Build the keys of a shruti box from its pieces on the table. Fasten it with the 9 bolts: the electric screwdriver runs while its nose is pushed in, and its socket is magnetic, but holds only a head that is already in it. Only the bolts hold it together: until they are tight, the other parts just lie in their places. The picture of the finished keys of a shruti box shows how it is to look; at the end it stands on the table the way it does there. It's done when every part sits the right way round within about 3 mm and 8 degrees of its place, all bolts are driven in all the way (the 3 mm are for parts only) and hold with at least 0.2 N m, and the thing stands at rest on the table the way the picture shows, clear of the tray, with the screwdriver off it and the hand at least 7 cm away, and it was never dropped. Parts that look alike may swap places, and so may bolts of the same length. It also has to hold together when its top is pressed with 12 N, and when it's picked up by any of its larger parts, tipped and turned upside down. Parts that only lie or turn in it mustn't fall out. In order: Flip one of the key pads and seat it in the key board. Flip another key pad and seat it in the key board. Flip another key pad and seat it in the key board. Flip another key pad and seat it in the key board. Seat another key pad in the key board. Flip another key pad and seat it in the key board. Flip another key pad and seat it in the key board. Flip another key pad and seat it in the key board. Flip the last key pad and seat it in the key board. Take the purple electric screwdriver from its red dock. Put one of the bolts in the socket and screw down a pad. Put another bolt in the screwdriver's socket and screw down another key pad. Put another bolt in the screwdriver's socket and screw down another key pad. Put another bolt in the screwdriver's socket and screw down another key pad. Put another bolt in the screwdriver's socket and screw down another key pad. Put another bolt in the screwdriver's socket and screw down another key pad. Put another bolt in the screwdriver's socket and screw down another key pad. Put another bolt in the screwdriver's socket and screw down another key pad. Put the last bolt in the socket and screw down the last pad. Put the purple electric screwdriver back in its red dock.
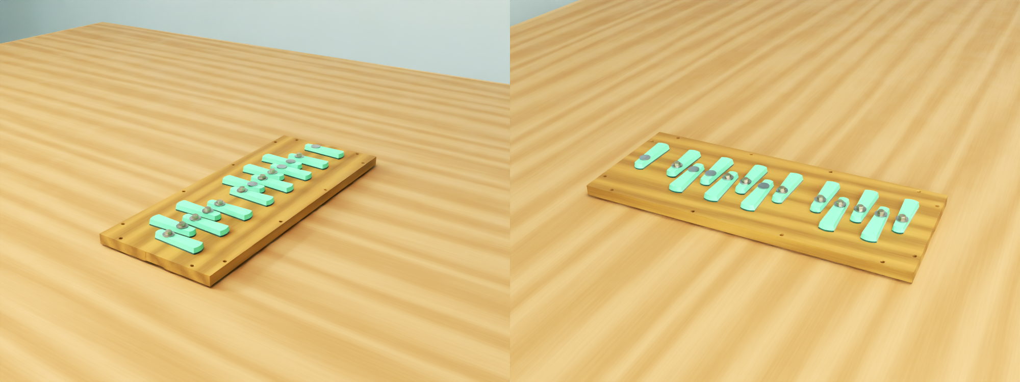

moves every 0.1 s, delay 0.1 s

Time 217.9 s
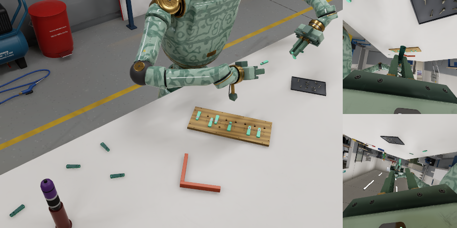C543 R588694528576520562438550560030e474690509 L624700561430549447554487417011e662676663

R512483529513500486500 L454473478470506511500
R512491522508500491500 L455473477471505511500
R510496514504500495500 L458474478473504509500
R506499508 L461477480477502508500
R503500503 L468484483483501506500e486526479
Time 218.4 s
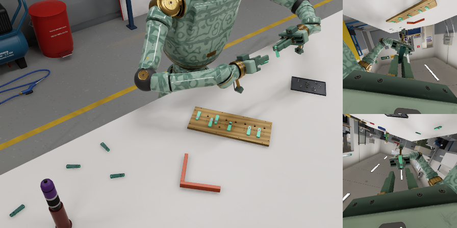C543 R593689538578500563445550567030e477698512 L601686549420508440551456426011e656693653

L475490486490500504500
L484495490495500502500
L491498495
L496500498
hold
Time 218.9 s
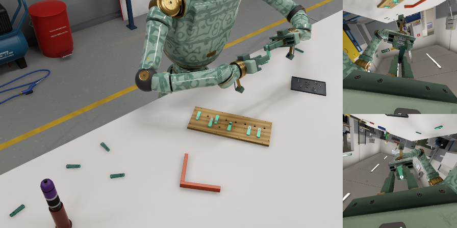C543 R594689538578500563445550567030e478698512 L594684544420499440553451431011e653698647

hold
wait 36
R500499501
R502499502
R505499504
R507500506499501501500
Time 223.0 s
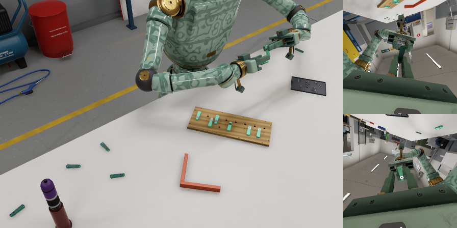C543 R595689539577500563445550567030e479699512 L593684544420499440553451431011e653698647

R508501506
R507500505
R506500504
R503500503
R501500502
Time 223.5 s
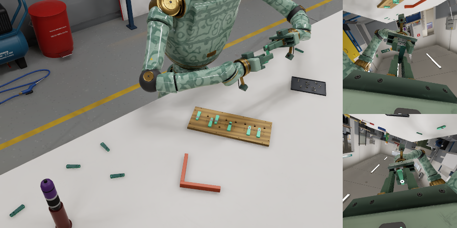C543 R598689541578501563445550567030e482699512 L593684544420499440553451431011e653698647

hold
hold
R500500501500500500480
hold
hold
L500499500
